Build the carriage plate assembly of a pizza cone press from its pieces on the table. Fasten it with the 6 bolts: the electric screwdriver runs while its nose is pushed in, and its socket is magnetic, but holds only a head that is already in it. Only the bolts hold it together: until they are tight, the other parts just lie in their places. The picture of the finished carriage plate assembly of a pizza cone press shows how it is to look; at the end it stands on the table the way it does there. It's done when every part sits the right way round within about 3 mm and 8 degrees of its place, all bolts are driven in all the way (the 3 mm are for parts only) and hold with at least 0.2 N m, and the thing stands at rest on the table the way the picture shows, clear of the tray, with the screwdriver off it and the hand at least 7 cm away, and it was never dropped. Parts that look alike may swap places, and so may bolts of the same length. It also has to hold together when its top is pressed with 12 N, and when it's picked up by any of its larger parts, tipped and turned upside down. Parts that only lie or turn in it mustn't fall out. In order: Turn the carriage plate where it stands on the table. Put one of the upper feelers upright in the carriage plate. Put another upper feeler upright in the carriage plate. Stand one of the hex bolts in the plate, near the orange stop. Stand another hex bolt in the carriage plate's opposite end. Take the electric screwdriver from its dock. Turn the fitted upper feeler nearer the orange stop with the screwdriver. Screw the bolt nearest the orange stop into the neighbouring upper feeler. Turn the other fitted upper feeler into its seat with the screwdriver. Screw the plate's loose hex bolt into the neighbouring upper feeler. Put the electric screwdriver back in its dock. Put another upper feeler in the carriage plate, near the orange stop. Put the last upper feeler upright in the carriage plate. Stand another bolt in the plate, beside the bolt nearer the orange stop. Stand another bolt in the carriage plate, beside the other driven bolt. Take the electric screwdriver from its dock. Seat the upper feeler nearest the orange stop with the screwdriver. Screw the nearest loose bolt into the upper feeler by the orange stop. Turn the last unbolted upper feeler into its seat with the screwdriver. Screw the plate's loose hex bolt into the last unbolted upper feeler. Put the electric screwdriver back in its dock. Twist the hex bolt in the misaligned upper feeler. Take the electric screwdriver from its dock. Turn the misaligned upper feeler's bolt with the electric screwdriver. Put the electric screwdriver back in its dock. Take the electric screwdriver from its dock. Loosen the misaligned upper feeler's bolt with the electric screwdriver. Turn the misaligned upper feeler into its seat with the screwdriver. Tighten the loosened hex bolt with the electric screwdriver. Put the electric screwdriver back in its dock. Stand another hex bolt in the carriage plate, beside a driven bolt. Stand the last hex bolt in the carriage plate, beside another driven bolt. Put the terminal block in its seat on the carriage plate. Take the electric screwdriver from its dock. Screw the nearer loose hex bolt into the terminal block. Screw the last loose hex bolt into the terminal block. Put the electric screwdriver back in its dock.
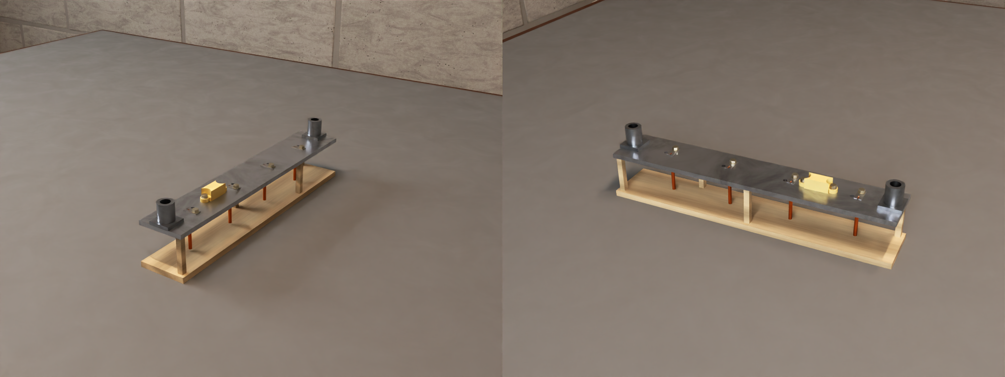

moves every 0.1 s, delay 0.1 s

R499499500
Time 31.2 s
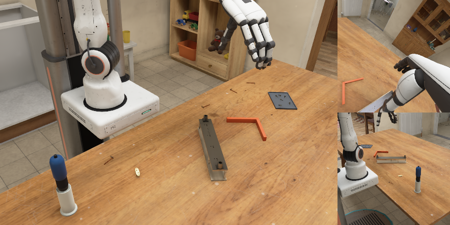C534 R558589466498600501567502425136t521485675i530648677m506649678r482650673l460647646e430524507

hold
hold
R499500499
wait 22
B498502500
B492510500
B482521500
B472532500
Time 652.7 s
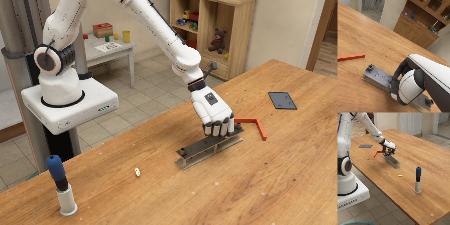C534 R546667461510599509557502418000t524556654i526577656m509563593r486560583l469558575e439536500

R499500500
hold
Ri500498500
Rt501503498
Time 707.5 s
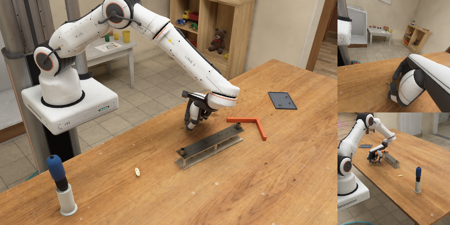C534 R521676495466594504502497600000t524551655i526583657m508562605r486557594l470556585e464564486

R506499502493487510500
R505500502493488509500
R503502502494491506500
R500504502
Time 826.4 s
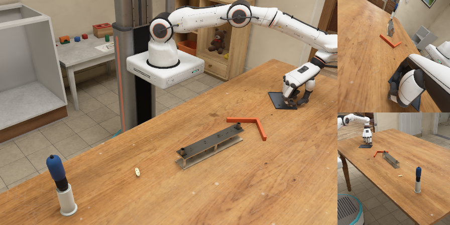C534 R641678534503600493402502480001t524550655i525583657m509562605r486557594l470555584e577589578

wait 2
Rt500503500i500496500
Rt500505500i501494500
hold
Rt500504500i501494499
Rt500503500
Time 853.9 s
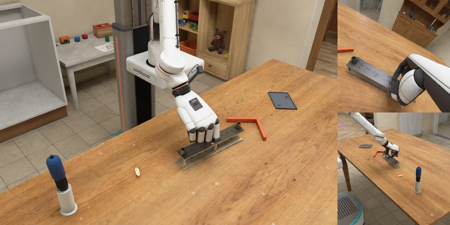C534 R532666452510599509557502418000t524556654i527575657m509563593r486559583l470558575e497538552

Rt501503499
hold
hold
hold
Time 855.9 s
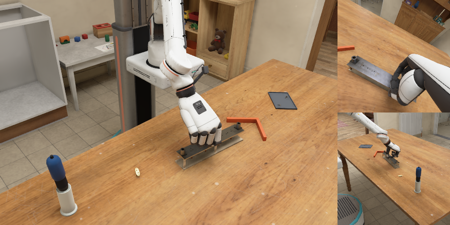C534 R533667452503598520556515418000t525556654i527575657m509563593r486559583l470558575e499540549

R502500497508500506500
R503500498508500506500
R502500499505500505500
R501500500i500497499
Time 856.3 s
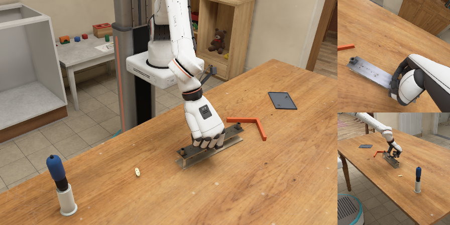C534 R533667451494594532554530421000t525556654i527575657m509563593r486559583l470558575e501544544

hold
R500498501500500500500
R499498502
R499499502
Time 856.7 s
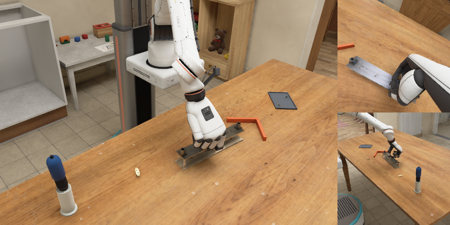C534 R533668451492594534553533422000t524556654i526576657m509563593r486559583l470558575e502545544

R499500502
R499500502
R499500502
hold
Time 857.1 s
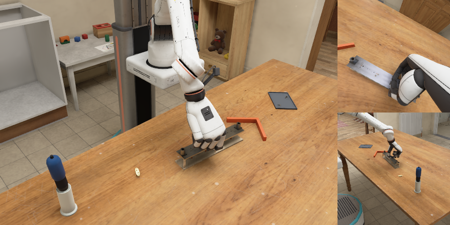C534 R533668452492594534553533422000t525556654i526576657m509563593r486559583l470558575e502545544

hold
R499500501
hold
hold
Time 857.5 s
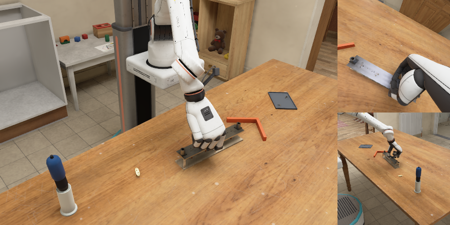C534 R533668452492594534553533422000t525556654i526576657m509563593r486559583l470558575e502545544

R500500501
hold
hold
R500500502
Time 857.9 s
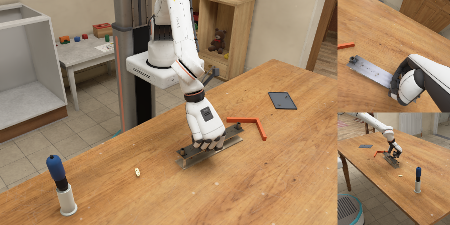C534 R533668452492594534553533422000t525556654i526575657m509563593r486559583l470558575e502545544

hold
hold
hold
hold
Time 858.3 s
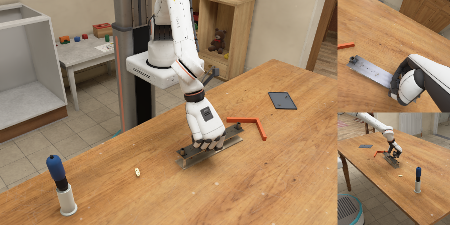C534 R533668452492594534553533422000t525556654i526575657m509563593r486559583l470558575e502545544

hold
Rt500502499i500498499
Rt500501500i500499500
Rt500499500i500501500
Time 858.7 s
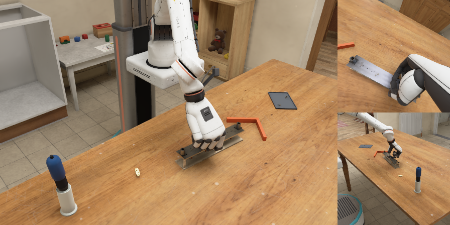C534 R533668452492594534553533422000t525556654i526575657m509563593r486559583l470558575e502545544

Rt500498500i500502500
Rt500497500i499503500
Rt500497500i499504500
Ri499505501
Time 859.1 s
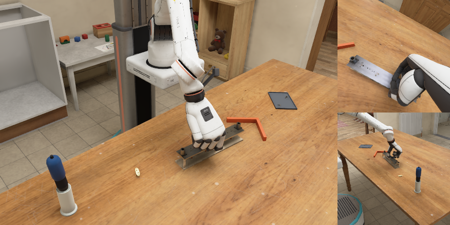C534 R533668452492594534553533422000t524554655i526576656m509563593r486559583l470558575e502545544

Ri499506501
hold
Ri499505502
hold
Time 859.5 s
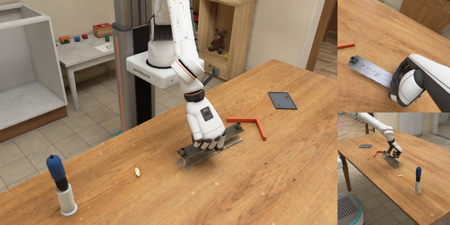C534 R533668452492594534553533422000t524552655i526580656m509563593r486559583l470558575e502545544

hold
hold
Ri499504503
hold
hold
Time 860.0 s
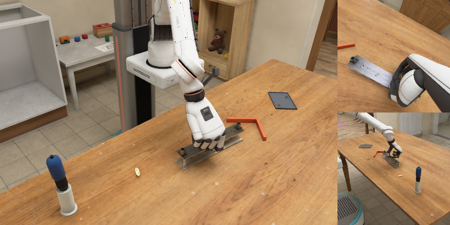C534 R533668452492594534553533422000t524552655i526580656m509563593r486559583l470558575e502545544

hold
R499500500
R499497500
R498494500i499505503
R494491496i499504502
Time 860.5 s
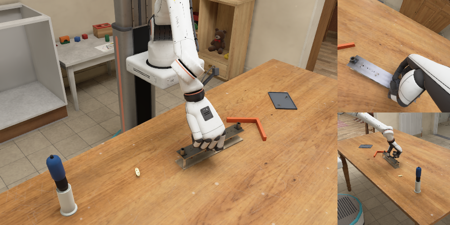C534 R533668452492594534553533422000t524552655i526581657m509563593r486559583l470558575e502545544

R490490493t500499500i500501499m500500503r500499502l500499502
R490492493i500498498m500499507r500498506l501497504
R492496495i501498498m500500508r500498506l501497504
R496498498m499499507r500499506l501498504
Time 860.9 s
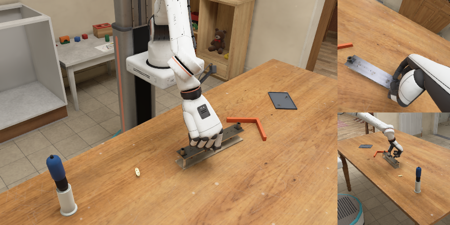C534 R529665449492594534553533422001t524551655i525585658m509562596r486558586l469556577e500545543

Ri500499499m499499505r500500503
Rm500500503r500500503l500500502
Rm500501503r500500503l500500502
Rm500501502
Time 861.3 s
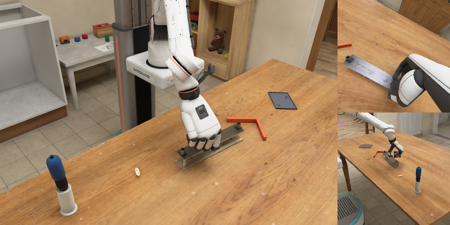C534 R529664448492594534553533422000t524551655i525583657m509561603r486557591l470554581e500545543

Rl500501502
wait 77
Rt500499501i500501502m500500501
Rt500491509i498513513m499501514r500499505l501500502
Rt499469521i497535521m498510541r499501532l502496516
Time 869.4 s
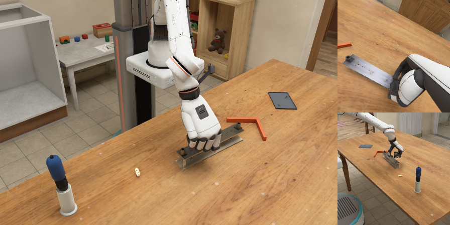C534 R529664448492594534553533422000t524551655i525584657m509562605r486557594l470555584e500545543

Rt500450521i501553517m496548565r495534569l499510551
Rt499447510i503549508m497575554r496580570l493553566
Rt499466500i501546502m499565528r498581542l486590543
Rt498485498i505519497m501538507r501551509l491577509
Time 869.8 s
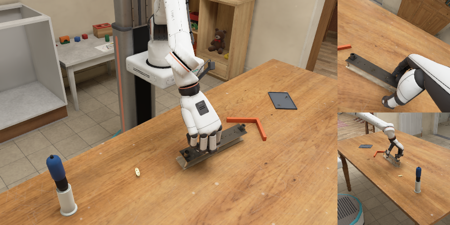C534 R529661448493594532553531421067t524510678i524609680m506588664r483571650l471556622e500544544

Rt498494498i504508498m501522500r501524499l499534494
Rt499497499r500513498l502510495
Rm500507500l501505497
Rm500501500
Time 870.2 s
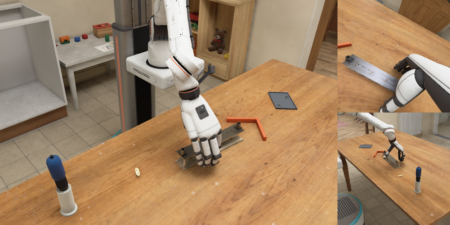C534 R529664448492594534553533422136t522485675i530646678m506648678r483645673l461641649e500545543

R499497500i500503499r500501500l499504498
R499493500
R495487499499499499500
R488482497498498498500l500499501
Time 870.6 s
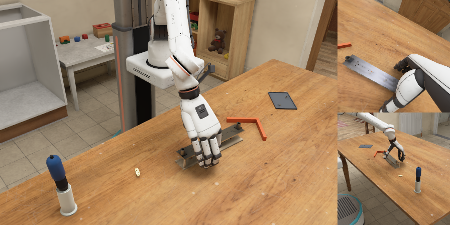C534 R528663448492594534553533422136t521484675i530647678m506649678r482650672l460647645e500545543

R482485495497496496500l500500501
R478493494495493494500
R477497494493492494500
R477497494492492494500
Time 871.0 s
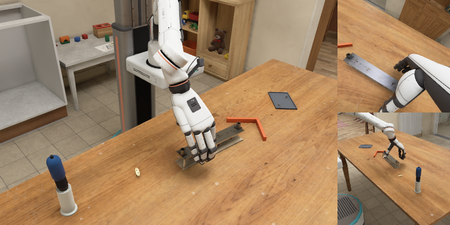C534 R523658446494595530558527423136t522484675i530647677m506649678r482650672l460647646e496544545

R478497494491493494500
R478498493491493494500
R478497493490494495500
R477497493489494496500
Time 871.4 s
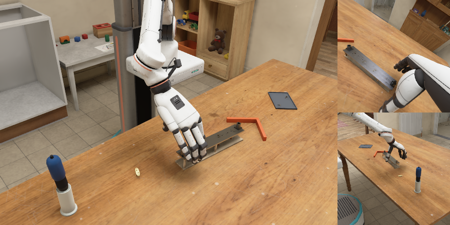C534 R512657442501599515570510430136t522484675i530647677m506649678r482650673l460647646e489543545

R476497493488495497500
R476498493488495498500
R476499494488496498500
R477499494487496499500
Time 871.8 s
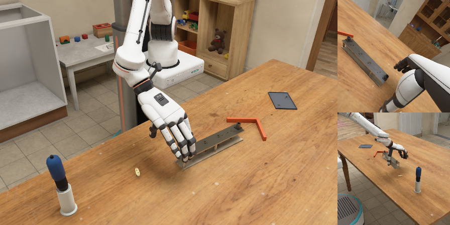C534 R502655437505600497576494436136t522484675i530647677m506649678r482650673l460647646e484543546

R478499493486497500500
R478499493486497501500
R478498492486498502500
R478498491486498503500
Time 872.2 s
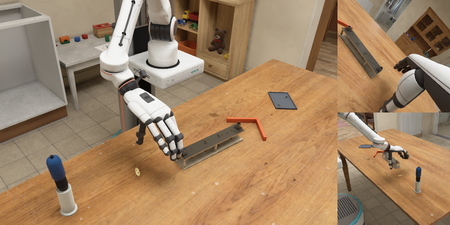C534 R492655433506597476580481443136t522484675i530647677m506649678r482650673l460647646e479543547

R477497492486499504500
R477498494486499504500
R477497494486500505500
R477497493486500506500
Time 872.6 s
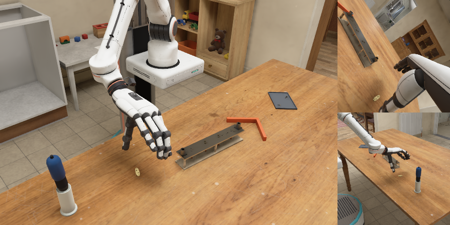C534 R482653428503590456582473450136t522484675i530647677m506649678r482650673l460647646e475543548

R477497493486501508500
R478498494487501508500
R478499495487501509500
R477499494487502510500
